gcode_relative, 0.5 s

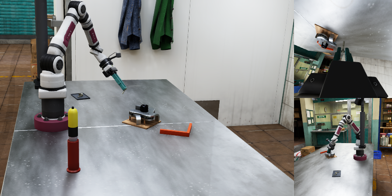R 362 178 886, 54 -45 -71, 47 86 -19, 13. Camera -17 -1705 1391, 25 93 -28, 97 -25 4

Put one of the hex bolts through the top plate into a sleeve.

G91 G1 X52.2 Y-82.1 Z2.4 A-4.4 B-17.1 C-9.7 S0.0
